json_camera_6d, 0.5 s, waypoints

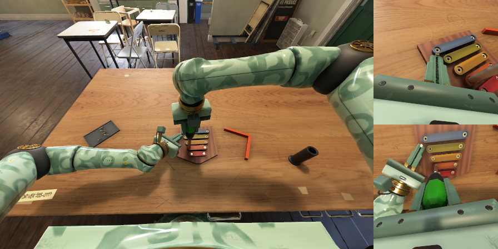R 12 19 449, 0 59 81, 98 -15 11, 34. L -37 60 602, 49 -28 83, 83 45 -34, 3. Base. Camera 543, 0 -60 -80
{"right": {"position": [0.012, 0.019, 0.449], "rotation": [-0.187, -0.794, 0.579, 0.982, -0.149, 0.114], "gripper": 0.034}, "left": {"position": [-0.037, 0.060, 0.602], "rotation": [0.275, -0.851, -0.448, 0.829, 0.446, -0.338], "gripper": 0.003}, "base": [0.000, 0.000, 0.000]}

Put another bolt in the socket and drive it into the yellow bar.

{"right": {"position": [0.000, -0.028, 0.424], "rotation": [-0.188, -0.758, 0.625, 0.981, -0.115, 0.156], "gripper": 0.000}, "left": {"position": [-0.053, 0.056, 0.575], "rotation": [0.275, -0.856, -0.438, 0.830, 0.442, -0.341], "gripper": 0.000}, "base": [0.000, 0.000, 0.000]}
